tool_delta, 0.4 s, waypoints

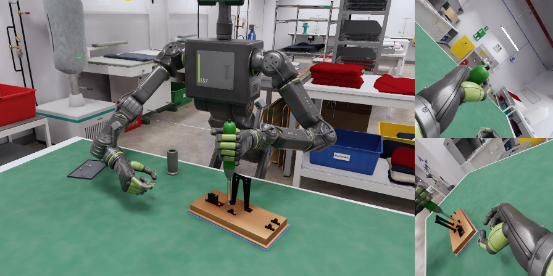R -145 475 869, 93 37 5, -1 15 -99, 4, tips 17 33 107, 18 61 108, 6 43 74, -10 40 66, -21 39 59. L 1 309 804, -99 -6 -15, -16 13 98, 0, tips 36 -63 103, 20 -36 70, 6 -35 70, -9 -31 65, -21 -29 64. Base. Camera 562, 0 36 93, 100 -1 0

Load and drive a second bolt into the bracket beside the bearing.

R500500500500500500499t500500500i500499500m500500499r500500500l500500500 L486499497501499500500t499497498i501491488m501490484r499487489l501490483 B500500500
